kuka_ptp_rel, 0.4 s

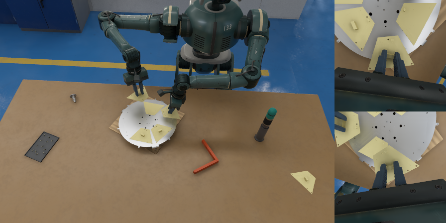R joints 92 96 -92 132 -91 76 5, 339 -350 142, 22 13 -97, 52 -85 0, 17. L joints 82 -9 -89 75 -97 75 -4, 398 -190 93, 0 -25 -97, -100 -3 1, 17. Torso joints 327. Base. Camera 1233 -150 1173, -60 -4 -80, -7 100 0

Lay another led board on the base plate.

R: GRIP(10.8)
L: PTP_REL {A1 -2.03, A2 -5.81, A3 -1.19, A4 -10.01, A5 -0.41, A6 -1.90, A7 -4.15}
L: GRIP(10.6)
